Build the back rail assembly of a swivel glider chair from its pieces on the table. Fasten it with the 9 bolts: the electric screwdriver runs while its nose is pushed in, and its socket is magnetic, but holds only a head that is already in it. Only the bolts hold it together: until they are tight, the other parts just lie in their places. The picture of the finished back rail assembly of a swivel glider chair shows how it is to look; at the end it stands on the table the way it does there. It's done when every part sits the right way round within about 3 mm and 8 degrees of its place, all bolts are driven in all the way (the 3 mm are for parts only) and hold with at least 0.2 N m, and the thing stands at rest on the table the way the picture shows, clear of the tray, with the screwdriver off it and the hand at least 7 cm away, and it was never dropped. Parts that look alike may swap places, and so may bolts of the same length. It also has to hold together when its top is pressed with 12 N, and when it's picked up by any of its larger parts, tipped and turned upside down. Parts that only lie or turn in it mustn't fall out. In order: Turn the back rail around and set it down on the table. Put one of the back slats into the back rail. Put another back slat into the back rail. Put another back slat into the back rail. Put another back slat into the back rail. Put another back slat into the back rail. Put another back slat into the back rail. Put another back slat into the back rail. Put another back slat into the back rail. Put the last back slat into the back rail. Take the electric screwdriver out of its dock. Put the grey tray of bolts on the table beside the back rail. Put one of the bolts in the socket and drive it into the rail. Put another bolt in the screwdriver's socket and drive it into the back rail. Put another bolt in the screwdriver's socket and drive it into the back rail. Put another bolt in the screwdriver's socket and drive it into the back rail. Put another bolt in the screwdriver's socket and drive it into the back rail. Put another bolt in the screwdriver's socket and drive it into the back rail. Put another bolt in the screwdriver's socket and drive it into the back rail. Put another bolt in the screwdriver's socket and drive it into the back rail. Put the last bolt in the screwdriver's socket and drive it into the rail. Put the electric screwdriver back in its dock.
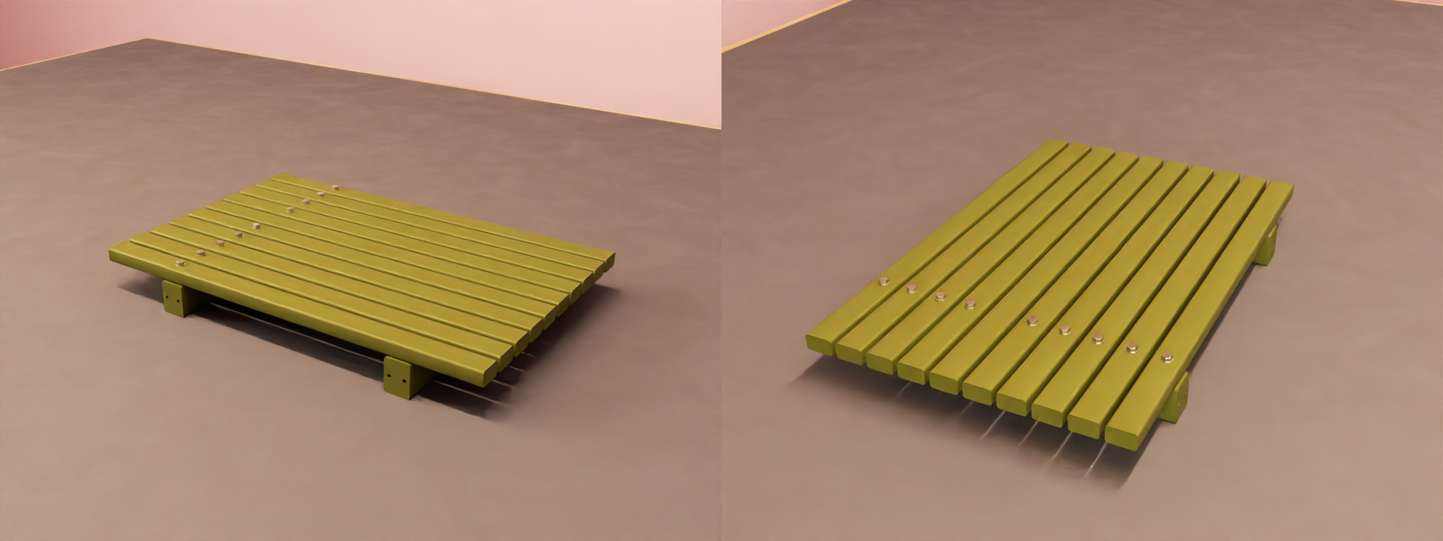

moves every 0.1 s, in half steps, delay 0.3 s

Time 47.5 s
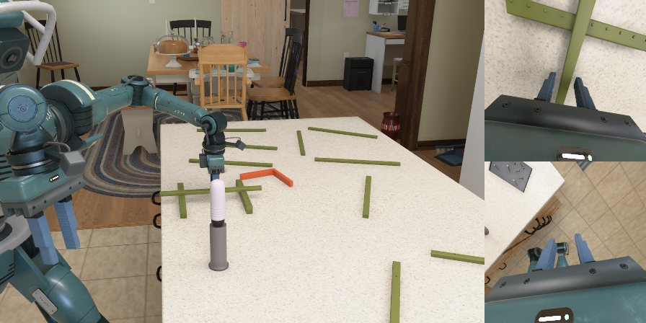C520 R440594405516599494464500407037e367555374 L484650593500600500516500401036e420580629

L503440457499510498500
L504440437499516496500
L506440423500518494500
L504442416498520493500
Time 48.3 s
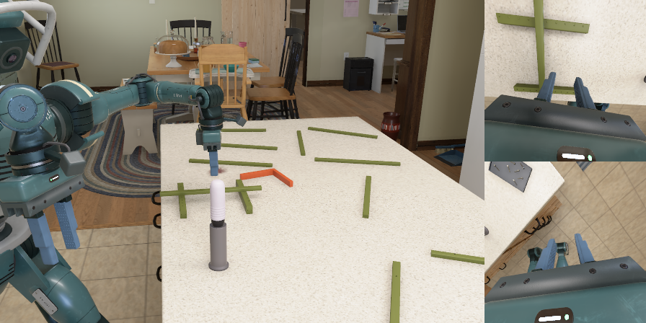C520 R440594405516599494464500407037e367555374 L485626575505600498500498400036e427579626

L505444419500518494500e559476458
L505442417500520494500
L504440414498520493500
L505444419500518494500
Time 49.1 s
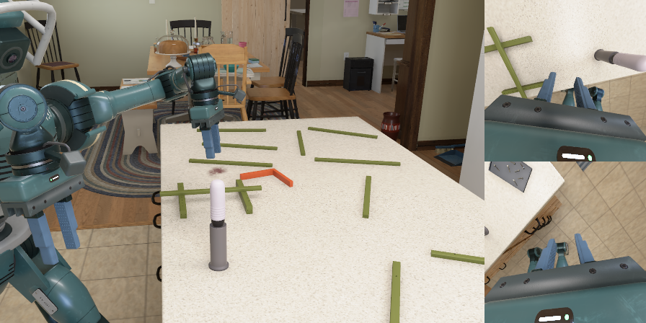C520 R440594405516599494464500407037e367555374 L488600537514599495471499404036e454570606

hold
L500500500
hold
hold
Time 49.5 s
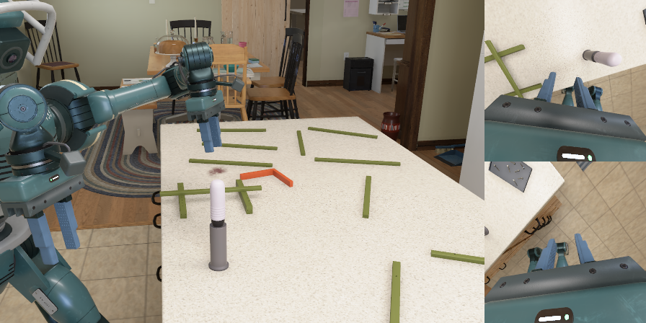C520 R440594405516599494464500407037e367555374 L488594529516598494464500407036e459567600

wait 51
B499502500
B497505500
B494510500
B491515500
B488520501
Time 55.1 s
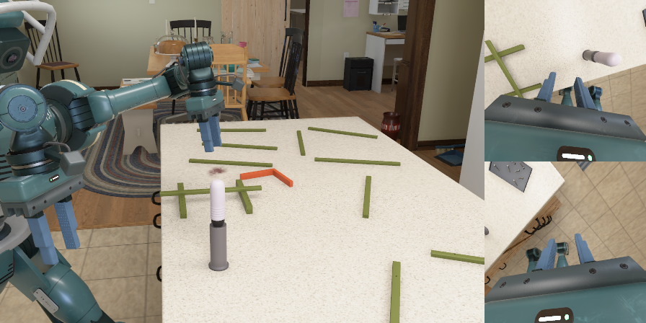C520 R440594405516599494464500407037e366555375 L488594529516598494464500407036e459567600

B486524501
B484527500
B482530500
B480532501
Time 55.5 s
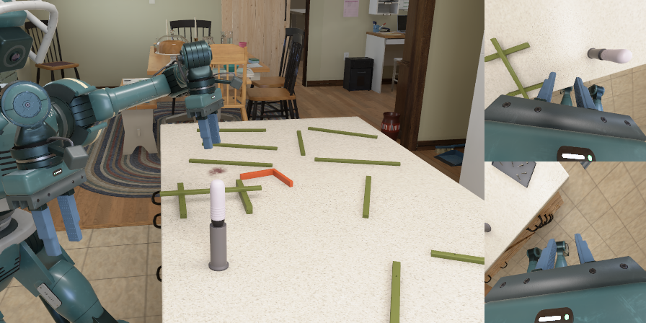C520 R439594413516599494465500406037e365555382 L487594536516598494464500407036e458567607

B479534501
B479535501
B479536501
B479536501
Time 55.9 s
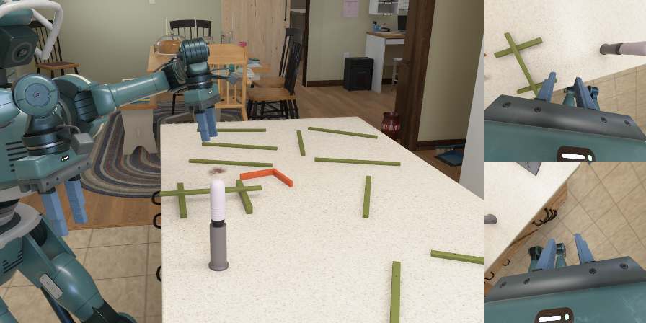C520 R436594428516599494465500406037e363555397 L484594552516598494464500407036e455567622

B479535500
B479534500
B480533501
B482530501
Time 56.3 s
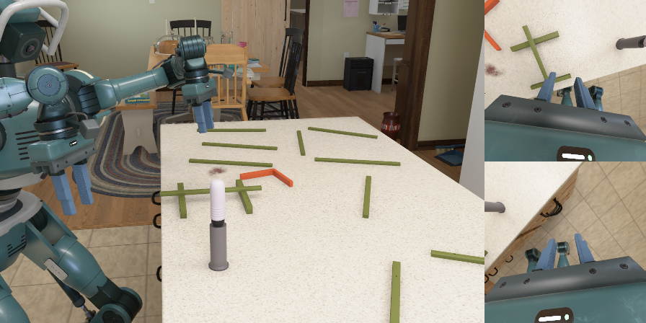C520 R434594447516599494465500406037e360555415 L481594570516598494465500406036e451567641

B485526501
B487522500
B489518500
B491514500
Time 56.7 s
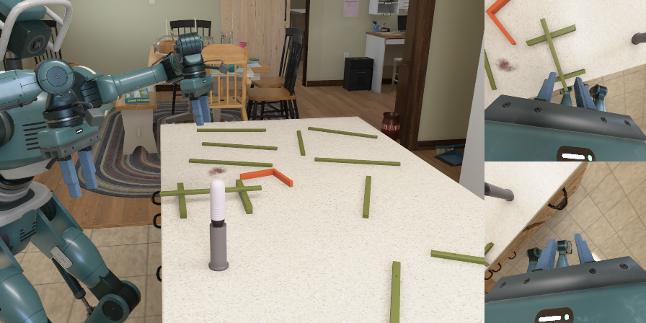C520 R431594464516598494465500406037e357555432 L478594588516598493465500406036e448567658

B494510500
B497505500
hold
hold
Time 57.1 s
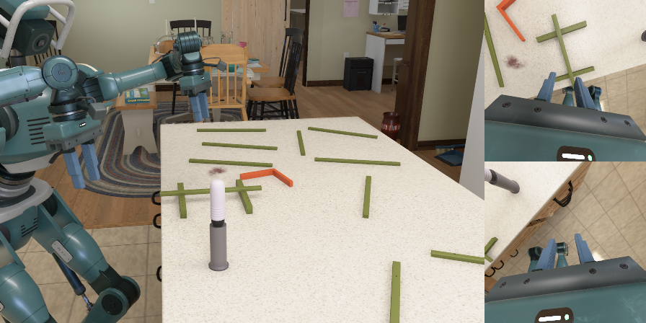C520 R429594473516599494465500406037e356555442 L476594597516598494465500406036e446567668

hold
hold
hold
hold
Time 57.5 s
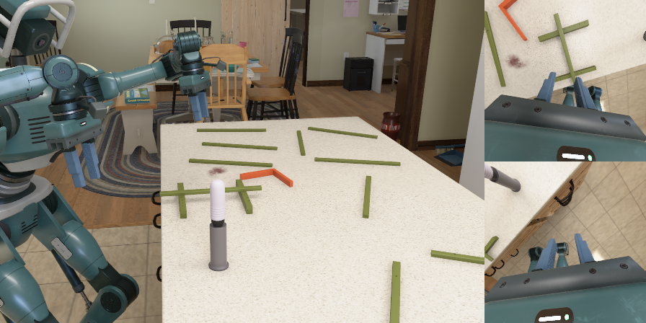C520 R429594474516599494465500406037e355555443 L476594598516598494465500406036e446567669

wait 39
L504506507498490499500
L510512515498480501500
L518518527495464503500
L525526538493448502500
L532528544491438502500
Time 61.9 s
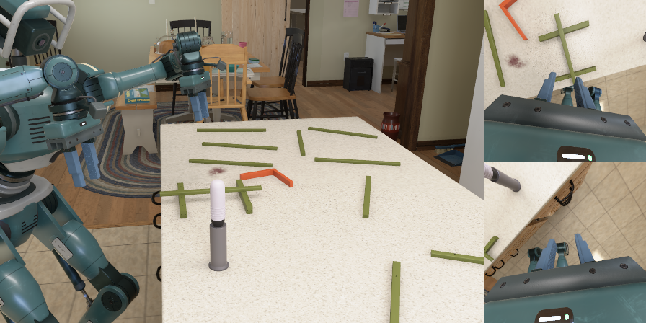C520 R429594475516599494465500406037e355555443 L476594599517598494468499405036e446567670

L535528547491434502500
L533530548491434502500
L532532550491432502500
L532532550489434501500
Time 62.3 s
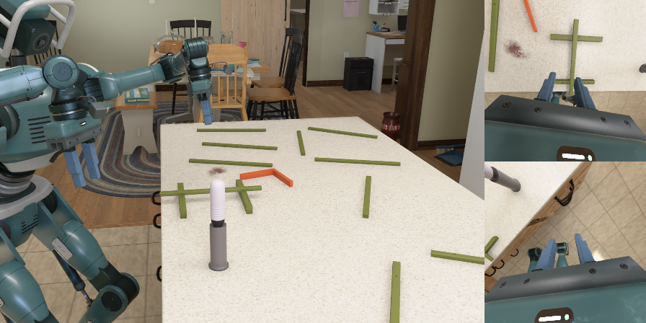C520 R429594475516599494465500406037e355555443 L481600607517598495504494400036e443571674

L533532548489434501500
L533532548491434502500
L531530546491434502500
L533530548490434499500e484502512
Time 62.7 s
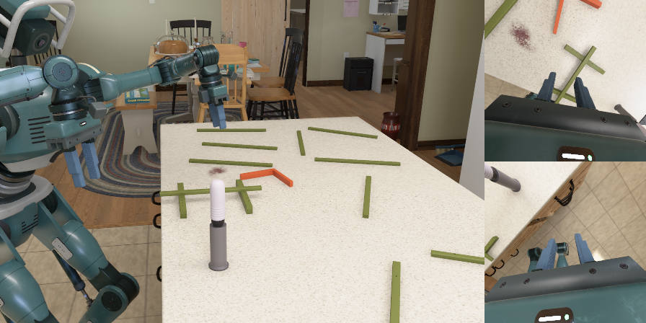C520 R429594475516599494465500406037e355555443 L489607618517598496552488416036e438574679

L534530550490434499500
L534528550490434499500
L532530550490434499500
L532532550490432499500
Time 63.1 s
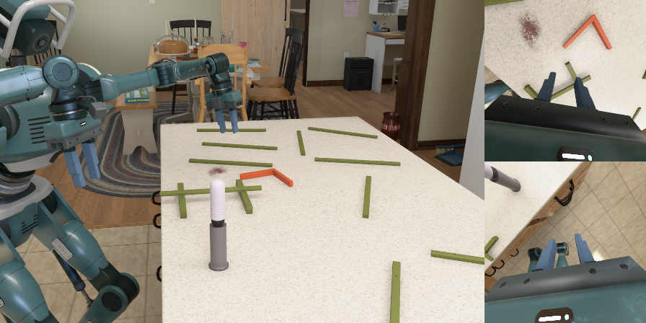C520 R429594475516599494465500406037e355555443 L496614628517598498587484454036e435576682

L533532548490432499500
L533532546490434499500
L534534550490434499500
L533534548490436497500
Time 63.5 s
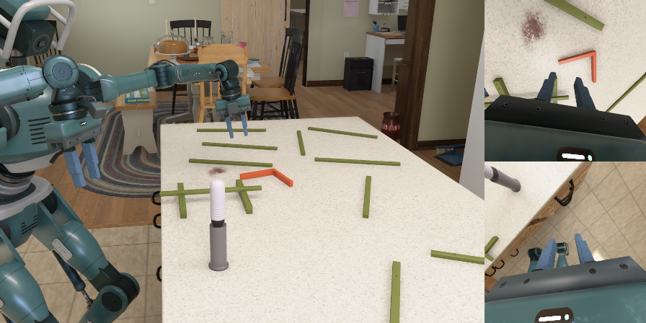C520 R429594475516599494465500406037e355555443 L503620640518598499598482505036e433578684

L531534546490434497500
L533532546490434497500
L533532548490434497500
L533534548490434497500e511500490
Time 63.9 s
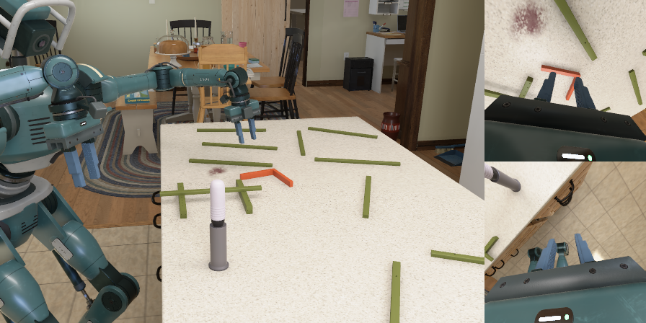C520 R429594475516599494465500406037e355555443 L510628651518598501583484553036e433580684

L531532546490438497500
L525536538492448498500
L520538528495462497500
L513532514497478497500
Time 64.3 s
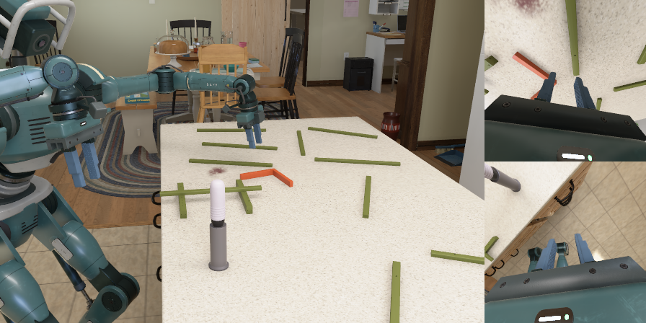C520 R429594475516599494465500406037e355555443 L518635661519598502546489588036e436581682

L505526505
L500514500500498500500
L501504498
hold
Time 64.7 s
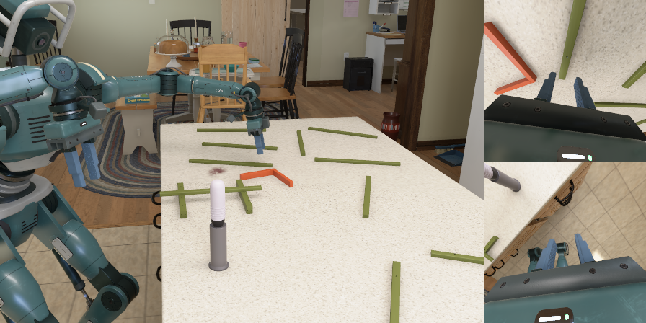C520 R429594475516599494465500406037e355555443 L522643667519598503517493598036e438583680

L500500500
hold
hold
hold
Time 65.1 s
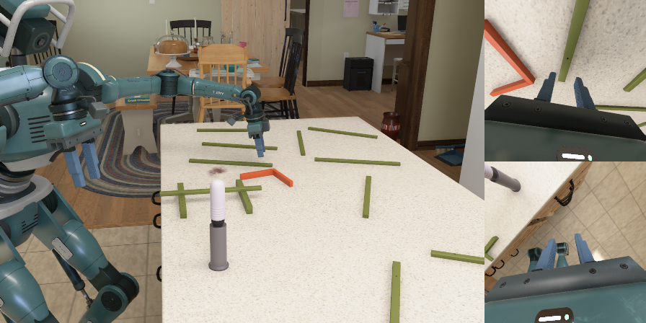C520 R429594475516599494465500406037e355555443 L522645667519598504516493599036e438583679

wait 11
L500502500
L500512500
L500524500500502500500
L501534498
L501538498
L500532500
L499522502
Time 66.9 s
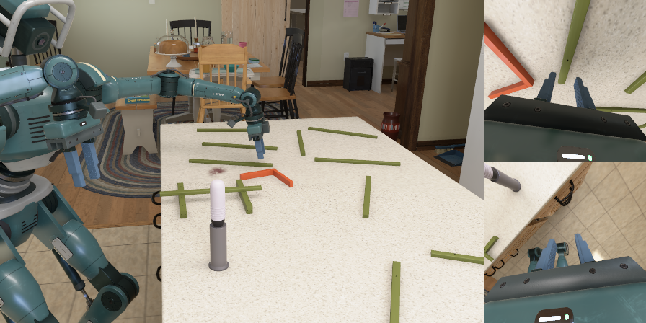C520 R429594475516599494465500406037e355555443 L522648667519598504516493598036e438584679

L499512502
hold
hold
L500498500500500500464
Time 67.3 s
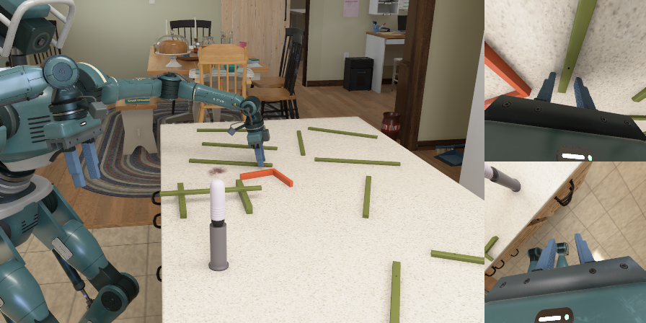C520 R429594475516599494465500406037e355555443 L522655667519598503516493598036e439586678

hold
hold
L500500500
hold
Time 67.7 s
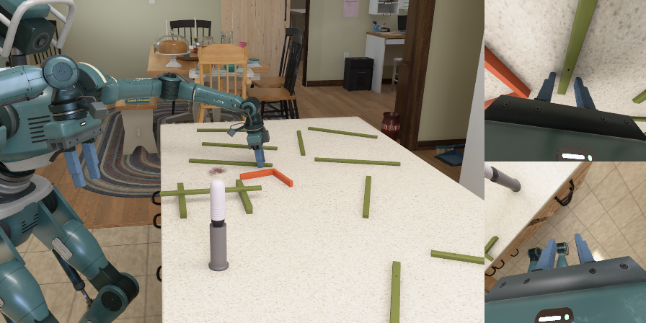C520 R429594475516599494465500406037e355555443 L522655667519598503517493598033e439586678

hold
L500498500
L500486500
L500470500
L500452500
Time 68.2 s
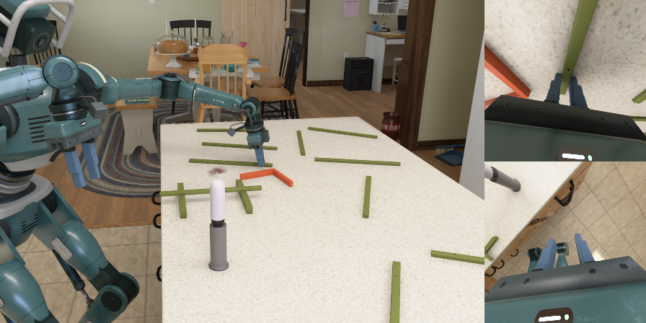C520 R429594475516599494465500406037e355555443 L522655667519598503516493598017e439586678

L501440498
L501448498
L500462500
L499482502
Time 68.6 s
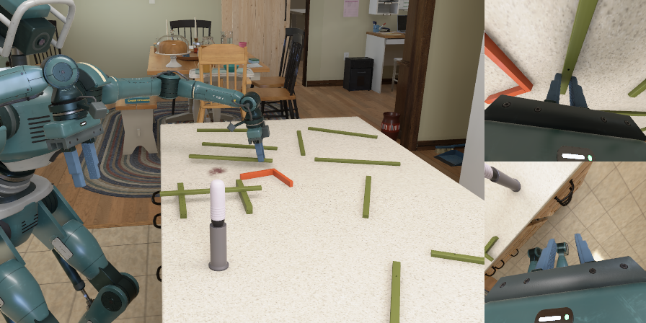C520 R429594475516599494465500406037e355555443 L522649667520598504516493598017e438584679

L500494500
hold
hold
hold
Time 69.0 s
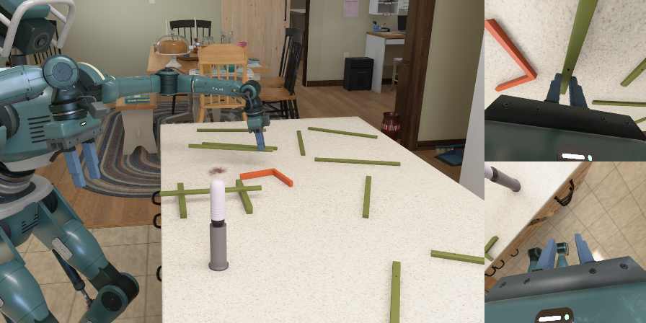C520 R429594475516599494465500406037e355555443 L522640667519598503517493598017e438582680

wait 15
L499498498502504501500
L495494488502512501500
L486488474503524503500
L478478457507540504500
L472472443508552502500
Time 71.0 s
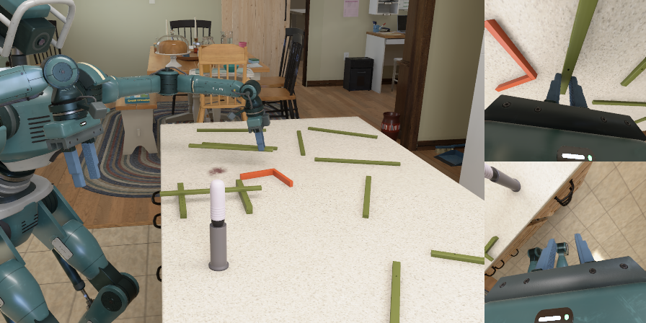C520 R429594475516599494465500406037e355555443 L522640667519598504518493598017e438582680

L469466436508558502500
L468464432510562503500
L468466432512562503500
L469466430512564503500
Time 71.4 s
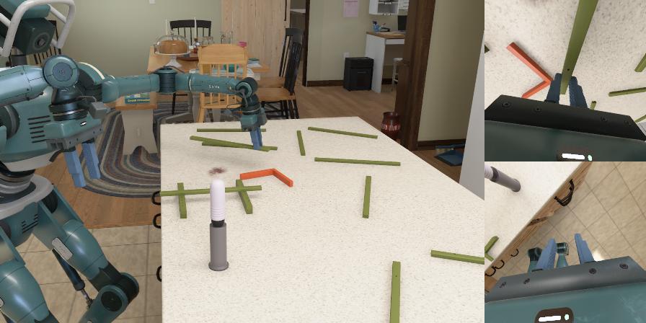C520 R429594475516599494465500406037e355555443 L518636658519598503544489589017e436581681

L468468432510562503500e508486492
Re500502500 L468468432510562503500
L470466434510562503500e514488487
Re499504502 L470466432510562503500
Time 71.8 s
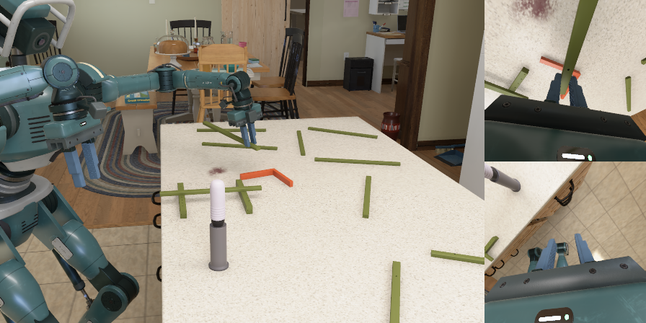C520 R429594475516599494465500406037e355555443 L511628643519598502581483557017e437580681

L469464430508562502500e517484482
Re500504500 L468468432510562503500
L469464430510564501500e521480475
L467468427510564501500
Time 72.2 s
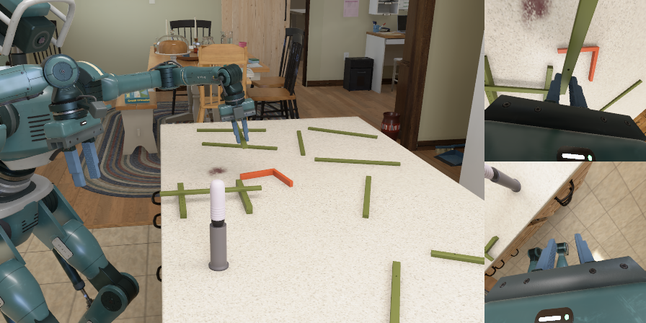C520 R429594475516598494465500406037e355554443 L505621628518598500598482511017e440578678

L469464428508564500500
L469468430508562500500
L469468428509562498500
L471468428509562498500
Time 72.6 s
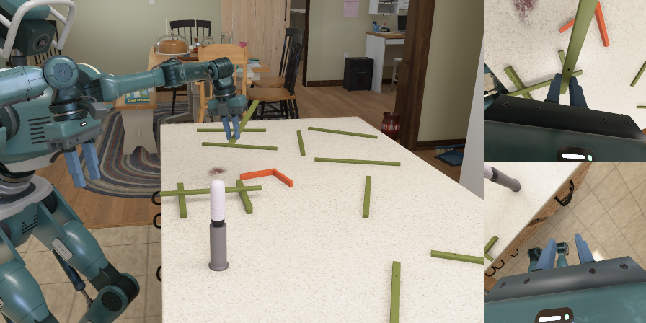C520 R429594475516599494465500406037e355555443 L498613612517598499591483462017e444574672

L471468430509564498500
L468470432509564498500
L469470430509564498500e522474450
L471470430509562498500
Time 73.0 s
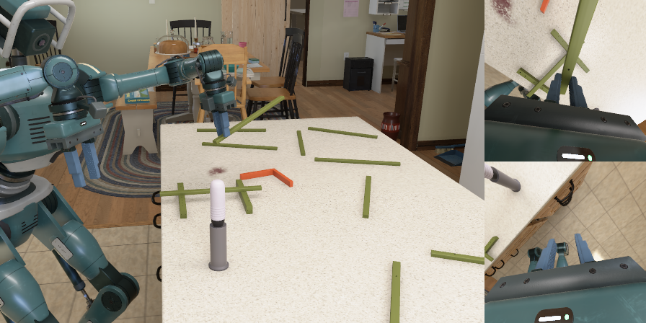C520 R429594475516599494465500406037e355555443 L491606596517598497562487423017e450571664

L471468430509562496500
L470468434509560496500
L471468437507558498500
L475472446505550497500
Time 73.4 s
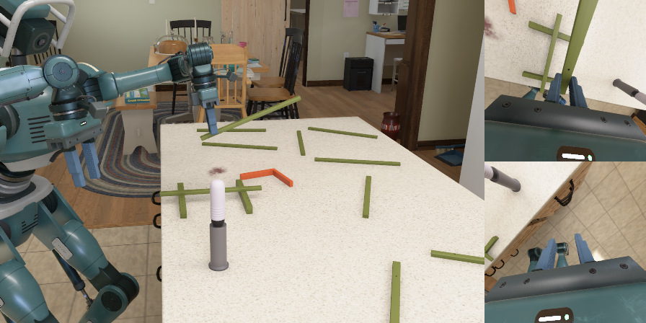C520 R429594475516599494465500406037e355555443 L484599581516599495518493402017e455566653

L482480460505536497500
L488488476502522499500
L494496490
hold
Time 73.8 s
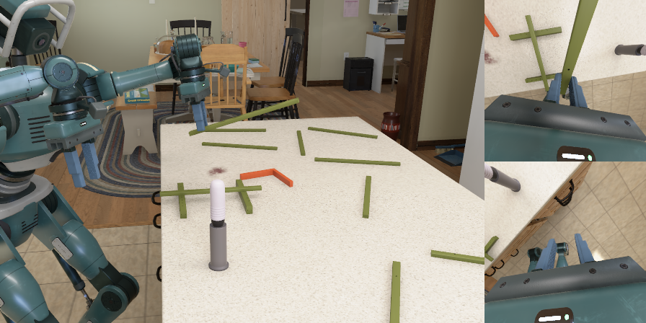C520 R429594475516599494465500406037e355555443 L478593567516599494474498403017e458562641

hold
hold
L500500500501500498500
hold
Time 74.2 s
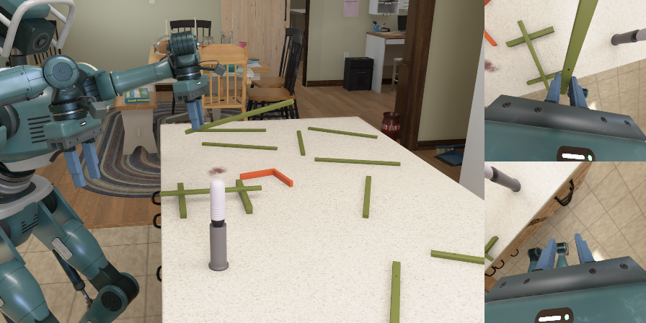C520 R429594475516599494465500406037e355555443 L476591564516599494465500406017e459561638

B500500503
B501498513
B502496528
B502495542
B502494553
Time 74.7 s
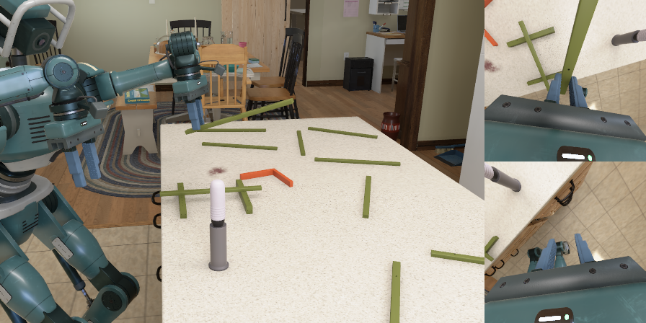C520 R429594475516599494466500406037e356555443 L476591564517598494465500406017e458561638

B503493562
B504492567
B504491572
B504492571
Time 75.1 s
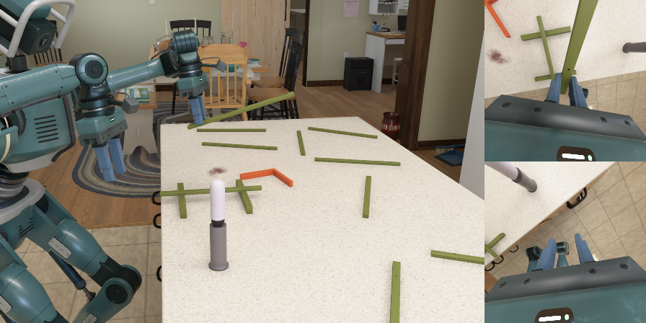C520 R442594484517599496479500402037e371555442 L477591579517598496479500402017e450561648

B504492569
B504493561
B503494552
B502495542
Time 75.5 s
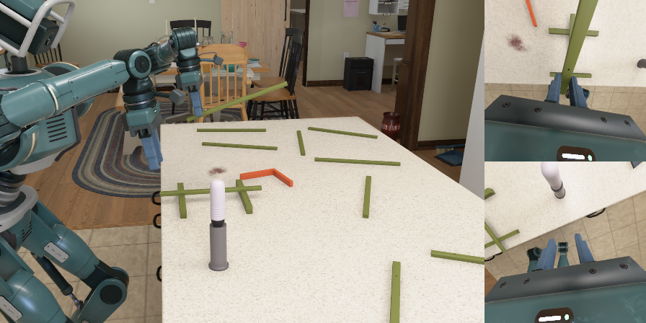C520 R460594502517599500501500400037e400555445 L473591602518598500501500400017e432561663

B501496529
B501498515
hold
hold
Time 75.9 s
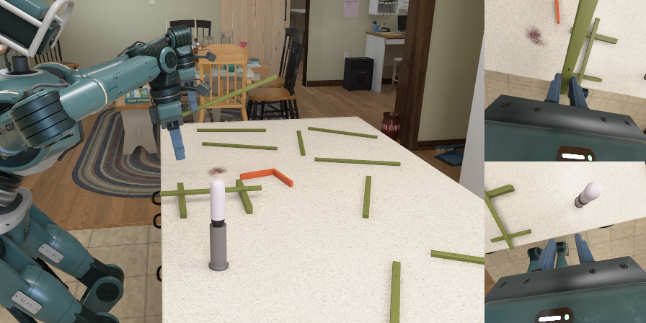C520 R470594516517599502516500401037e421555452 L468591617517598503515500401017e417561672

hold
hold
hold
hold
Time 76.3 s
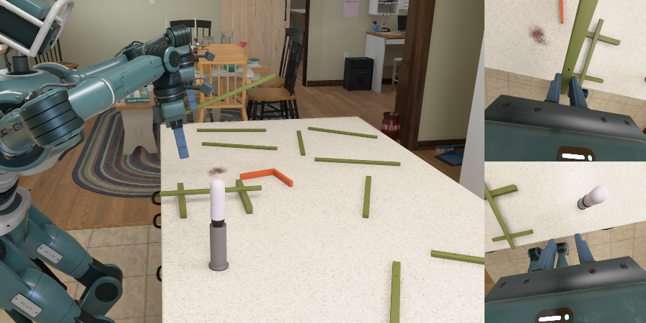C520 R471594517517599503517500402037e424555453 L467591618517598503517500401017e415561673

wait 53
L497506497500500500500
L492518490499500504500e498490499
L488536482500502508500
L481552476499502510500
L477570471498504516500e512524493
L474578466497504518500
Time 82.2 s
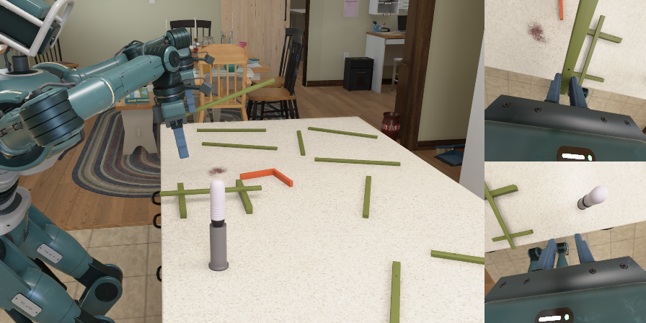C520 R471594517517599503517500402037e424555453 L466594617515599503517500401017e414560673

L471580461497502518500
L470580457497502518500
L469580459497504518500
L471580461495504517500
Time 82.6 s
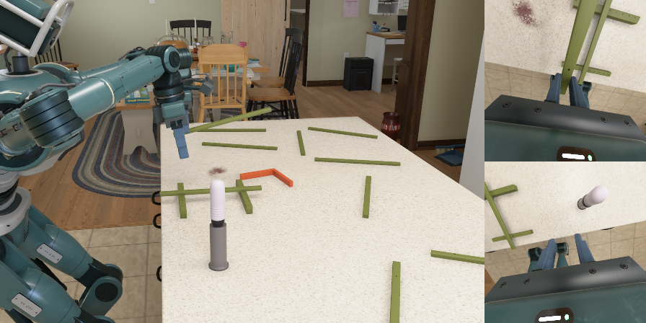C520 R471594517517599503517500402037e424555453 L461610610503600501514501401017e417565671

L474576464496504515500
L477574469496502514500
L485566479497502510500
L492556490
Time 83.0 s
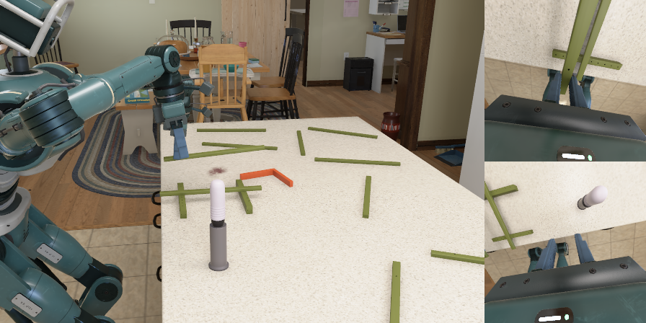C520 R471594517517599503517500402037e424555453 L454628601489599499512500401017e422574667

L497542495499500502500
L499526498
L500514500
L500504500
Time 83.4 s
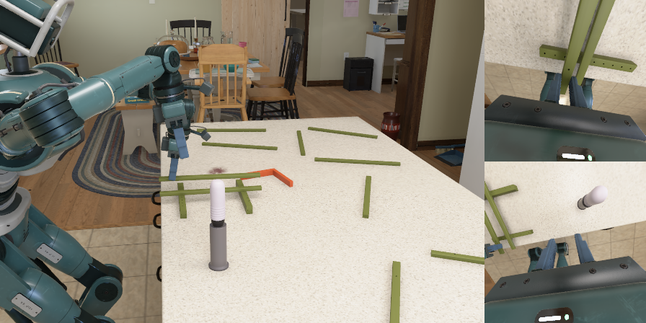C520 R471594517517599503517500402037e424555453 L451642597482598498510500401017e424583664

hold
hold
hold
hold
hold
